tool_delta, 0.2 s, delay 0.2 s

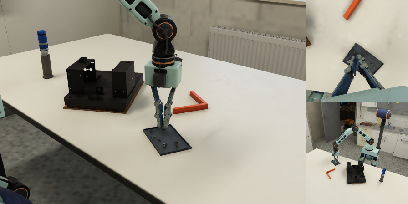R 30 469 877, 1 100 0, 96 -1 -29, 6. Base. Camera 514, 0 42 91, 100 0 0

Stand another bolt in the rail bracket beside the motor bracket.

R539463452500500543499 B500500500
